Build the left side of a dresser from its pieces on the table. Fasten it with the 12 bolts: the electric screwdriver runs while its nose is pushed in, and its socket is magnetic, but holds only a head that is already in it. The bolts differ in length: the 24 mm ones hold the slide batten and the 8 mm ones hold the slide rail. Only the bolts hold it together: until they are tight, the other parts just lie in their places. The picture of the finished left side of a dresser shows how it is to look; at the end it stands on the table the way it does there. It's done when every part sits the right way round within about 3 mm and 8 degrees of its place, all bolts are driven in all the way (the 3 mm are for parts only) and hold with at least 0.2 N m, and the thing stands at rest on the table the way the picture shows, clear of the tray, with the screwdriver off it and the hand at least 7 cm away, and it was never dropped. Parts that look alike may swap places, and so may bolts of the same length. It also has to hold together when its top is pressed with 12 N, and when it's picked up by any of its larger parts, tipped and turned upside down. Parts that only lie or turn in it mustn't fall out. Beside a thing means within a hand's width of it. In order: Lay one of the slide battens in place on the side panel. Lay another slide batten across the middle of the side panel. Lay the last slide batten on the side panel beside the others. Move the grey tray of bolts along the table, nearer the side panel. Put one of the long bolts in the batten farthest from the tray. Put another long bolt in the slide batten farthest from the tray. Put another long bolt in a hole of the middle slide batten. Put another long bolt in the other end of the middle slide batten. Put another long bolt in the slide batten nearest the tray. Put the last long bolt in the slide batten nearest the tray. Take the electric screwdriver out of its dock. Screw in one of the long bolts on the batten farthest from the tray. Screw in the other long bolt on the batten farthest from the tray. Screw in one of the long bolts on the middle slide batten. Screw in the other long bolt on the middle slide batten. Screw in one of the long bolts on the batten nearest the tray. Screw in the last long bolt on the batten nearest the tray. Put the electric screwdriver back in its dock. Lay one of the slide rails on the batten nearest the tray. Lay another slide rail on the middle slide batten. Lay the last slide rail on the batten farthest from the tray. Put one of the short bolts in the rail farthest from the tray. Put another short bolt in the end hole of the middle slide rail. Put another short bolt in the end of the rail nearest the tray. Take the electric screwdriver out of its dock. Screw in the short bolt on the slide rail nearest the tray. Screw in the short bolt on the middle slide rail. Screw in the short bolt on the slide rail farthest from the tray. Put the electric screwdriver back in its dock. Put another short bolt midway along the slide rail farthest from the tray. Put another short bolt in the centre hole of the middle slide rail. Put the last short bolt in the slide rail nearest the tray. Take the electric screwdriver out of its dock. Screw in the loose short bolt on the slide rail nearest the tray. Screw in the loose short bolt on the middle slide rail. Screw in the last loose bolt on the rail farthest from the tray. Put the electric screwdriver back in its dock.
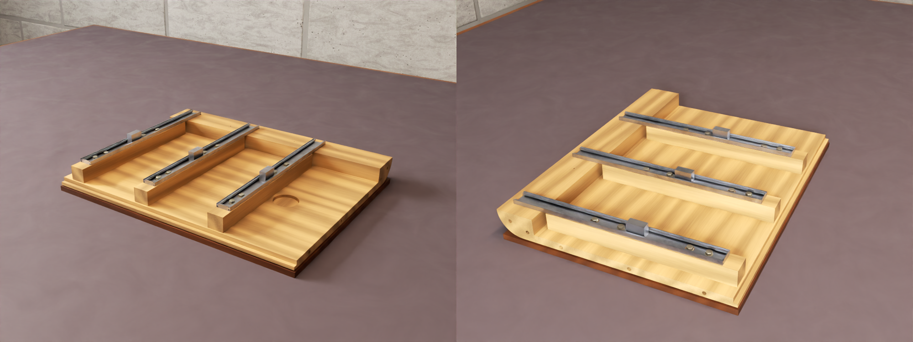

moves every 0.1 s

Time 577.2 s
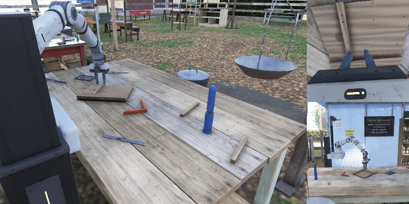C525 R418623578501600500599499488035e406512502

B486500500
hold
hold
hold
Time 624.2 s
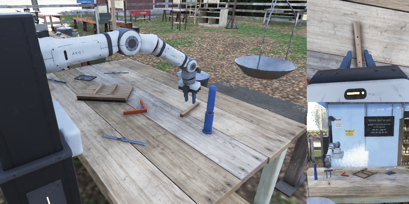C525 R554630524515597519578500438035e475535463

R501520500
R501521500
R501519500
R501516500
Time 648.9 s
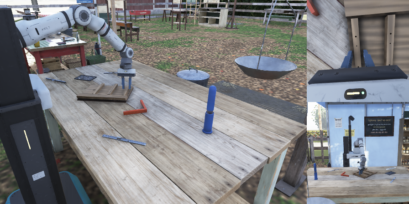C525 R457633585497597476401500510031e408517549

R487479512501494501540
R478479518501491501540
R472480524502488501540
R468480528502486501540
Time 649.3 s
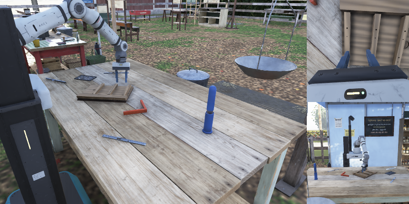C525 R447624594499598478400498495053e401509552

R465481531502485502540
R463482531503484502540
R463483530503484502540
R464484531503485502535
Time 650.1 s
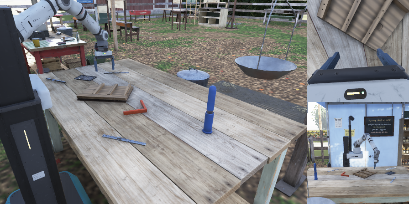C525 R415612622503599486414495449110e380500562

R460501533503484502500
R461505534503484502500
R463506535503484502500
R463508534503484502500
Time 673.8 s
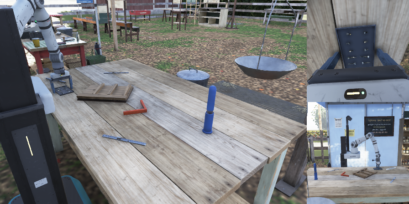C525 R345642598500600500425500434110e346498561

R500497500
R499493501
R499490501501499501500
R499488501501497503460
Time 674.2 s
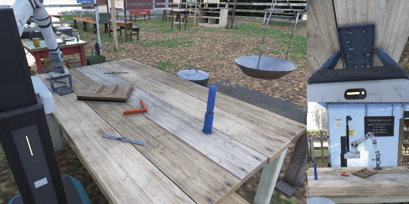C525 R345640598499600501425500433110e346496560

R498487502500494505460
R497488502500491508460
R496491502500489510460
R496492502501487511460
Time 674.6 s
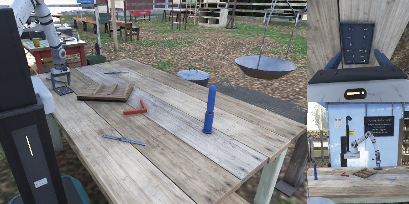C525 R344635599488599500434492425090e349493559

R495493502501486512460
R496494502501486512460
R496494503501486512460
R496494502501486512462
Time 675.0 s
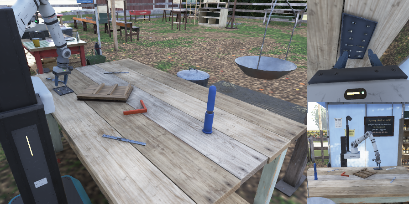C525 R342632600471596498454484413054e354493559

R495495502501486512500
R496496501501486512500
R497497502501485512500
R497497501500485512500
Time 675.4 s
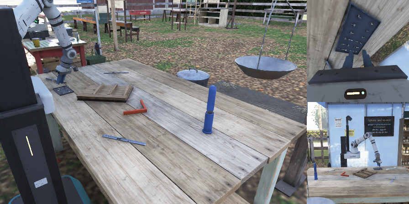C525 R340630601458590492474479406025e359497560

R496498501500486512500
R496499501501486512500
R497500500501486512500
R498500500500486512500
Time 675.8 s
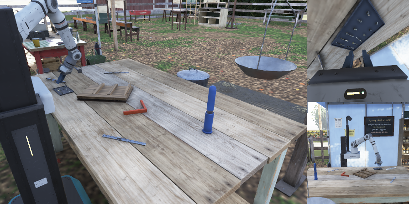C525 R339629601444580481502478402025e362504563

R497500501500486512500
R497501501501486512500
R498502500501486511500
R498502500501486511500
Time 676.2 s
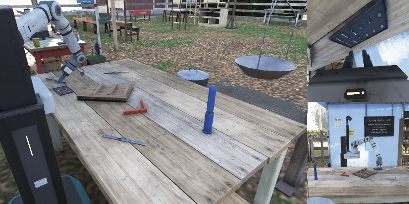C525 R338630602436570468526481405025e364514566

R498502500500486512500
R498503500500486512500
R498504500501486512500
R498505500501487512500
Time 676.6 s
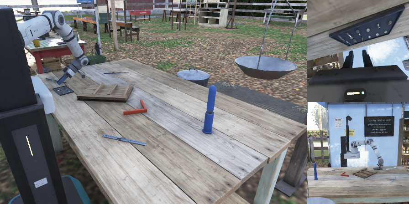C525 R337631602433560457546487412025e365526569

R498505500500487512500
R499506501500488510500
R499506501501490508500
R499506500501493506500
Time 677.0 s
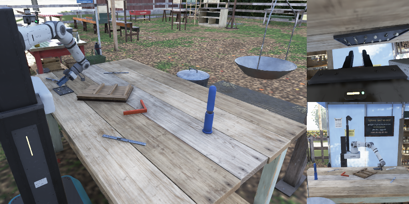C525 R336634602434549443564498423025e364539571

R500505499500496504500
R500503499
hold
R500500500
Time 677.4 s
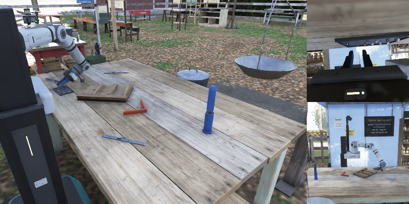C525 R336635602434546441567500425025e363543571

hold
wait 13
R500500500500499500487
hold
hold
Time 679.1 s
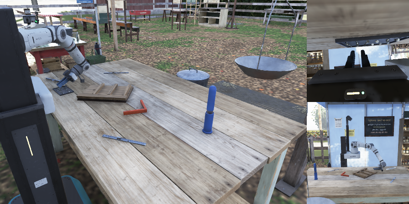C525 R336635602434546440567500426013e363543571

hold
R500500500
R500502500
R500504500
R500506499
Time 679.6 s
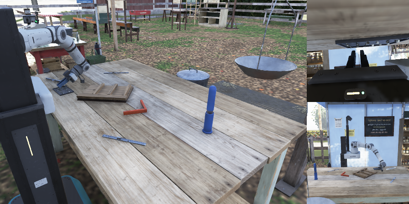C525 R336636602434546440567500426012e363544571

R500508499
R500508499
R500507500
R501504500
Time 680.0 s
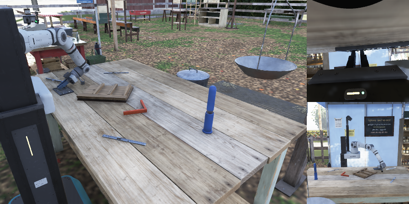C525 R336639602434546440567500426012e363547571

R500503500
hold
hold
hold
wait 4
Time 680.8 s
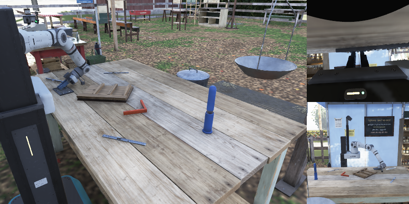C525 R336640602434546440567500426012e363548571

R500502499500500500488
hold
hold
hold
hold
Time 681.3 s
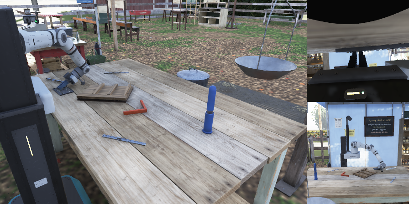C525 R336640602434546440567500426006e363548571

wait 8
R500501500
R500498500
R502494499501500499500
R505489498502499499500
R513485496505498498500
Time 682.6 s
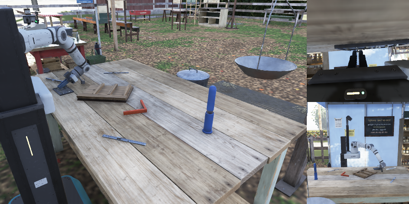C525 R337637601435547441568501426006e364544571

R522483493508496497500
R531482491510494496500
R539484488513493495500
R543486487515492494500
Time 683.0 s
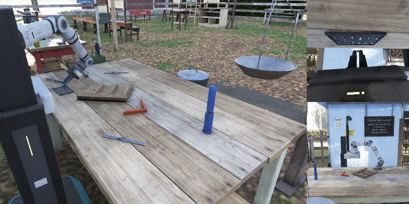C525 R350630598442560444573508432006e369527568

R545486487515491493500
R545485488515491493500
R546485488515491494500
R547486488515491494500
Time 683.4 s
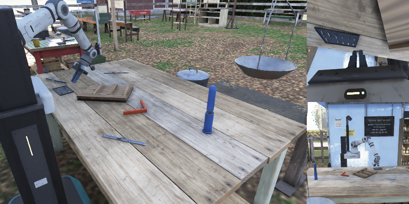C525 R369624592455576454582515445006e376509561

R547488489515491494500
R547489490515491494500
R547491490515491494500
R546493489515492493500
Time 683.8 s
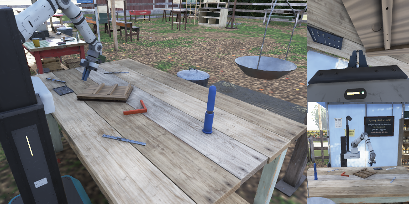C525 R390619588467588468590519460006e384497552

R545495488515492493500
R545497488515491494500
R545499489515492494500
R544500490515492494500
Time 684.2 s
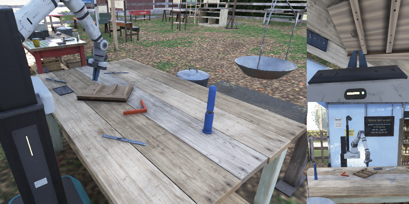C525 R409618583478596485595518476006e391489543

R543501490515492493500
R543503490516492493500
R544505489516492494500
R545507488515491494500
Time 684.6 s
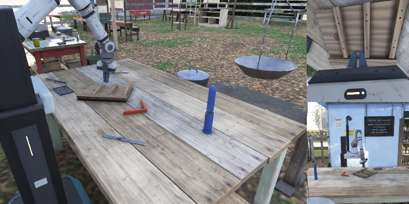C525 R428619578487599507599514492006e400486534

R545507489515491494500
R544507490515492494500
R543507491515492494500
R539508492513493494500
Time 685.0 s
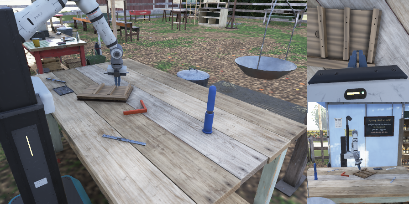C525 R447623574493596527600506506006e411489525

R531509493510495495500
R519509495507496497500
R509507498
R503504500501499499500
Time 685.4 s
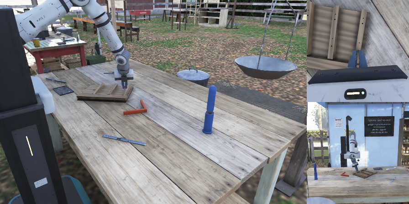C525 R457626571495593538599500512006e417494521

hold
hold
hold
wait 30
R500501500
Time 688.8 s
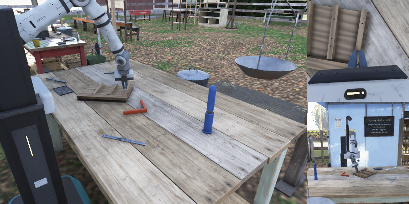C525 R457627572496593538599499513006e418494521

R500502500
R500503500
R500504500
R500504500
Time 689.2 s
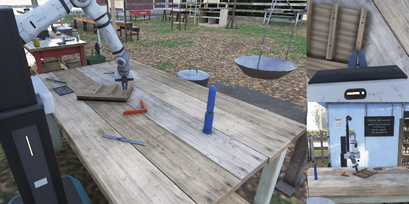C525 R457628572496593538599499513006e418495522

R500505500
R500505500
R499505500
R499505500
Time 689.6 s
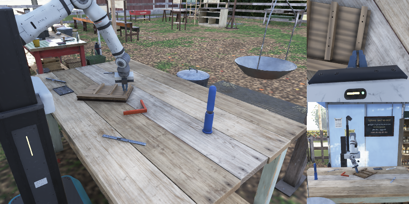C525 R457630572496593538599499513006e419497522

R500505500
R501505500
R500504500
R500503500
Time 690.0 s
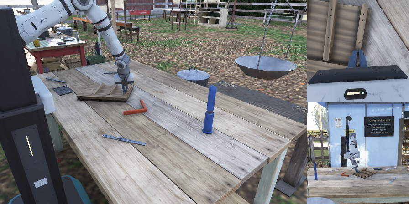C525 R457632572496593538599500513006e419498522

R500502500
hold
hold
R500500500
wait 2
R500500500500500500514
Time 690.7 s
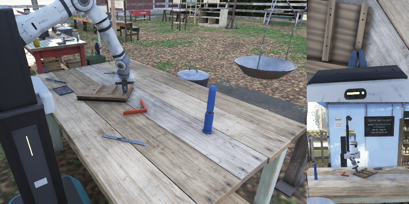C525 R457633572496593538599499513006e420499523

R500500500500500500507
hold
hold
hold
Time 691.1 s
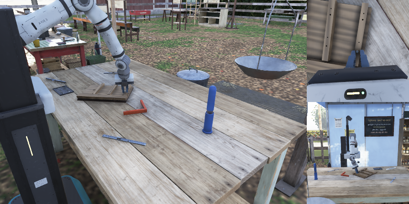C525 R457633572496593538599499513013e420499523

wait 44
R500498500
R500496500
R498492501500500501500
R494488501498501501512
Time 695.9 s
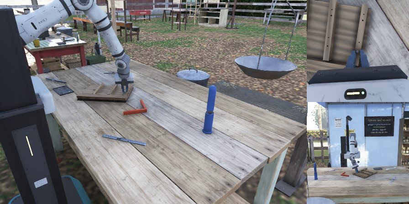C525 R456631572495593538599500513013e419498522

R487485503495503502500
R479484506492505503500
R471484509489506504500
R464486511487507506500
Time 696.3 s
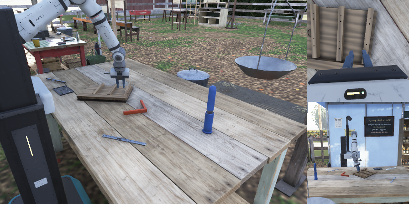C525 R448625574494596527600505506025e412491526

R461488512485508507500
R461489511485509506500
R461490510484509506500
R460491510484509506500
